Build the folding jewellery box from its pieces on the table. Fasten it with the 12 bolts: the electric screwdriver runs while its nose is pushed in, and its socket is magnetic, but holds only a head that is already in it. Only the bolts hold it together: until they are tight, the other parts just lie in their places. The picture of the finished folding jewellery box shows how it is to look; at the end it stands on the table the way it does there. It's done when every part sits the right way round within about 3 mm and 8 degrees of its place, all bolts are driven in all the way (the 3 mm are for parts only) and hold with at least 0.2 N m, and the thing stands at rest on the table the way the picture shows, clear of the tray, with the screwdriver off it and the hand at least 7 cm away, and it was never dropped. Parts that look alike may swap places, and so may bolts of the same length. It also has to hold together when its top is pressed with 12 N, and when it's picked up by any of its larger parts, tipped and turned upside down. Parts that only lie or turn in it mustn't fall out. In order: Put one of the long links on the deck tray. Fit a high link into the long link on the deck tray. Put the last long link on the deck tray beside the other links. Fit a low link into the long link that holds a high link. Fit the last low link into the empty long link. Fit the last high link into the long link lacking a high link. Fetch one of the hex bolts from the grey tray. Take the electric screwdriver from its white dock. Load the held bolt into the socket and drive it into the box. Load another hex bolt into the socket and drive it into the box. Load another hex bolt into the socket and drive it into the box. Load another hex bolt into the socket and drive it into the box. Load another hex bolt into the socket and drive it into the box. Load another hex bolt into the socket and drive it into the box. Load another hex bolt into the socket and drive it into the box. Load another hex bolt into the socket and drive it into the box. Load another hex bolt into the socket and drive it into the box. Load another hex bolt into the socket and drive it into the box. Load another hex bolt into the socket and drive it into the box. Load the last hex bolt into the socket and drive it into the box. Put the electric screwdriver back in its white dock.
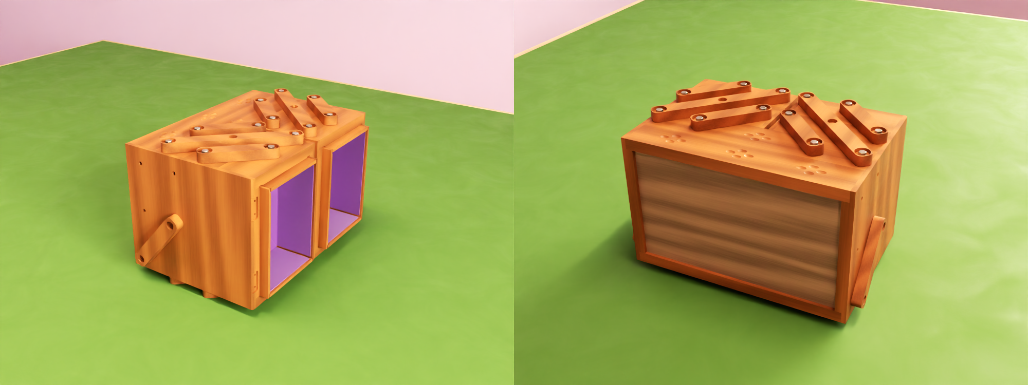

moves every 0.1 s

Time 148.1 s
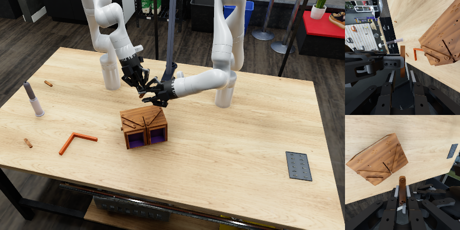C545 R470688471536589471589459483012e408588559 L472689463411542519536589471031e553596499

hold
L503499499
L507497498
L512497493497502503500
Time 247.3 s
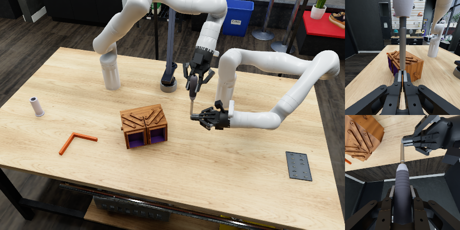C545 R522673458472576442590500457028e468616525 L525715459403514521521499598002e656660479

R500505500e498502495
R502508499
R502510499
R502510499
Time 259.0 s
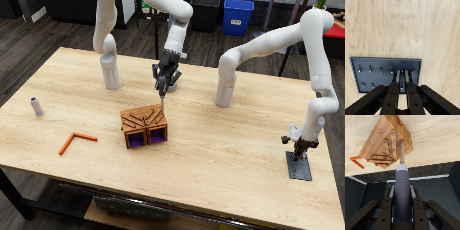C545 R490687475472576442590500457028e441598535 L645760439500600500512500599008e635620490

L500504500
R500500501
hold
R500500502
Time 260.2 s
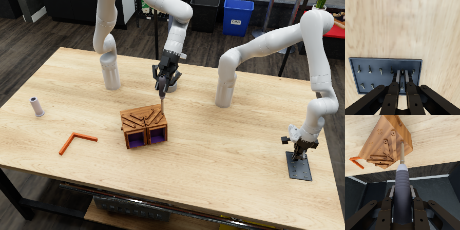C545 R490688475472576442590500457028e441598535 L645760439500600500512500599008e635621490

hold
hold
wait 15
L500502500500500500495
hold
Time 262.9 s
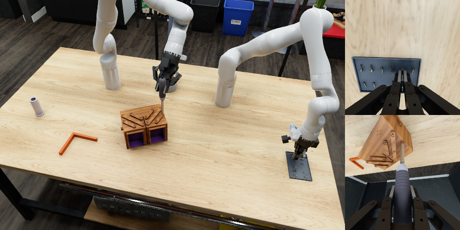C545 R491690475472576441590500457028e442598534 L644757439499600500512500599005e635620491

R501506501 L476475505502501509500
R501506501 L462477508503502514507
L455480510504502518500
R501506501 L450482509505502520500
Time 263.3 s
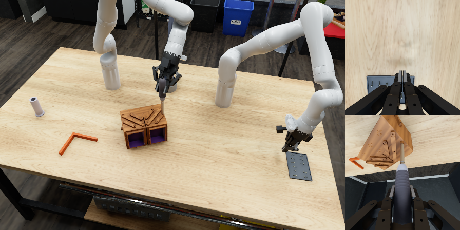C545 R491690475472576441590500457028e442599534 L627747442478598504515499599002e637617497

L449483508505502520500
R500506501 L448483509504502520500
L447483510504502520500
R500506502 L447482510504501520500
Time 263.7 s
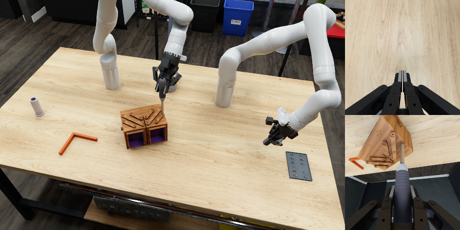C545 R491690475472576441590500457028e442599534 L605739446453587510519498598002e641621499

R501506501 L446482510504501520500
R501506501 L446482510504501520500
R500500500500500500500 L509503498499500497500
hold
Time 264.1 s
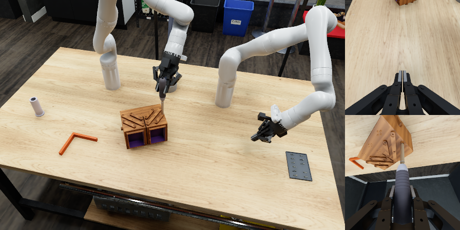C545 R491690475471575441590500457028e442599534 L598737446446584511519499598002e644623499

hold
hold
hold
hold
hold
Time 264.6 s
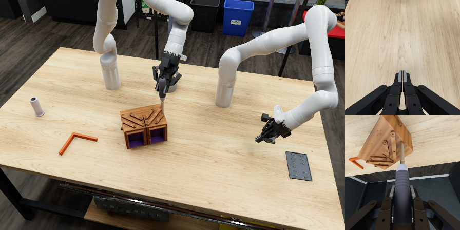C545 R491690475472575441590500457028e442599535 L598737447446583512519499598002e643623500

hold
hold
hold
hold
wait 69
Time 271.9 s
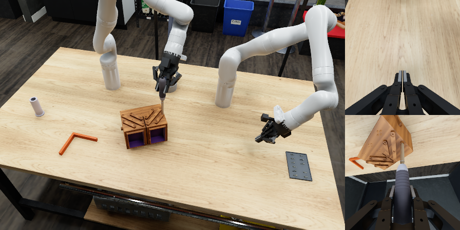C545 R491690475472575441590500457028e442599535 L598737447446583512519499598002e643623500

L500500500500500500508
L503501499500500498500
R500503501 L509502496499499494500
R500504502 L518503492498499489500
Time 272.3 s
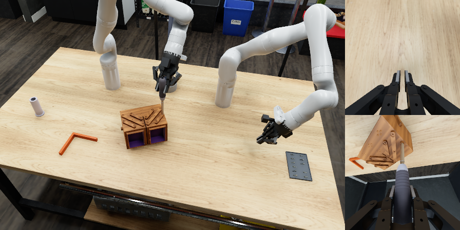C545 R491690475472575441590500457028e442599535 L601738446451586510518498598009e642621499

R500506502 L527506488497499483500
R500507502 L534507485496498480500
R500507501 L539507483496498478500
R501506501 L543508482496498479500
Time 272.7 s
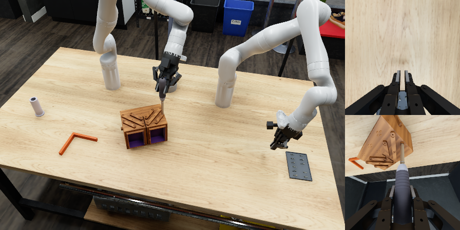C545 R491690475472575440590499457028e443599535 L616741439478597505515498599009e632614497

R501506501 L544508480496498481500
L546508481497498484500
R500506501 L545508480497499488500
R500506501 L541512483498500493500
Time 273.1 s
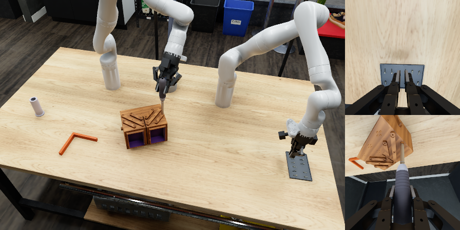C545 R491691475472575440590500457028e443599535 L636745431498600501513500599009e628614491

L534517486499500496500
R500507501 L523518490
L512516495
L504510498
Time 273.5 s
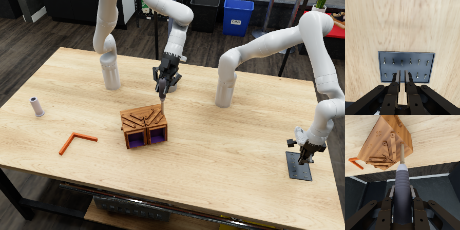C545 R491691475472575440590499457028e443599535 L645752428500600500513500599009e633621487

hold
R501507501 L499501500
hold
hold
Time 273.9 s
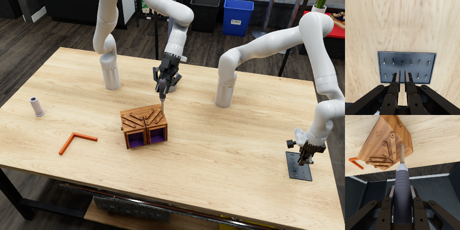C545 R491691475471575440590500457028e443599534 L645752428500600500513500599009e634622486

hold
R500507501
hold
hold
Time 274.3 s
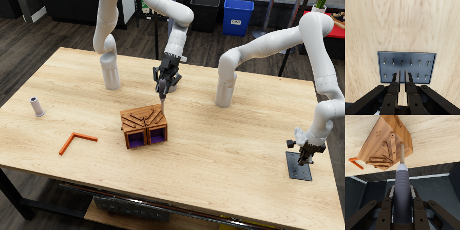C545 R491691475471575440590500457028e443599534 L645752428500600500513500599009e633621486

R500507501
hold
R500507501
hold
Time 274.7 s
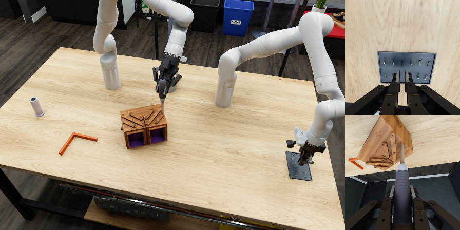C545 R491691475472575440590499457028e443599534 L645752428500600500513500599009e633621486

R500508501
hold
hold
hold
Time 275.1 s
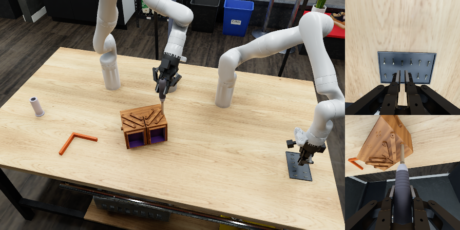C545 R491691475472575440590499457028e443599535 L645752427500600500513500599009e633621486

hold
hold
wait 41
R500503501 L498505500500501500500
R500496501 L496510500500503500500
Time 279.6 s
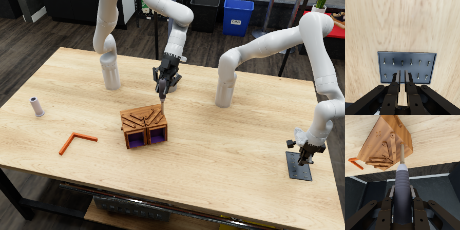C545 R491691475472575440590499457028e443599535 L644753427500600500513500599009e634622486

R502483499 L496514500500503500500
R506469496 L500513500
R518461489 L501512500
R532468481 L500509500
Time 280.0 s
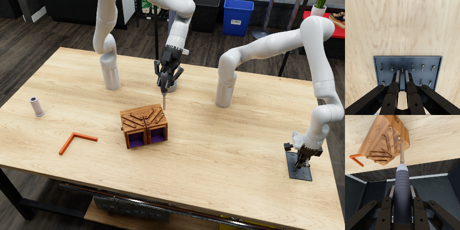C545 R494680473473576441590499457028e442598535 L644759427500600500516500599009e635625484

R537478478 L500505499
R534482480500500500500 L501503499
R532486483 L500502500
R531488483 L500502500
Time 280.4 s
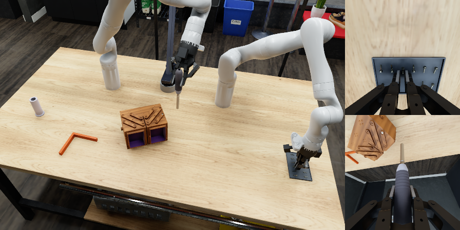C545 R509671465472577442590500457028e455606529 L644760427500600500516500599009e635625483

R528491484
R525494486
R520497489
R513500493
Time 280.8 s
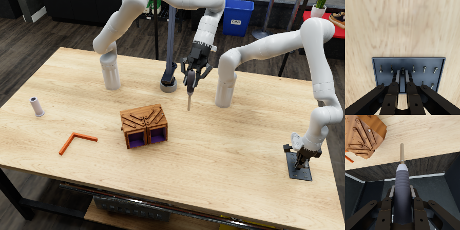C545 R520669459472576442590500457028e467615526 L644760427500600500516500599009e635625483

R507500496
hold
hold
hold
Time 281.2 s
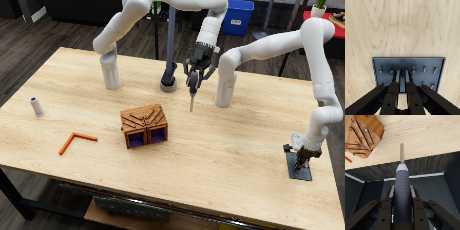C545 R522669458472576441590500457028e469616526 L644760427500600500516500599009e635625483

hold
hold
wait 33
L500502500500501500495
hold
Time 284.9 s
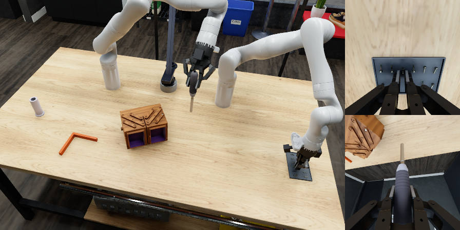C545 R522669458472576441590500457028e469616526 L644760427500600500516500599009e635625483

L500502500500500500500
hold
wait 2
L500501501
L500495501
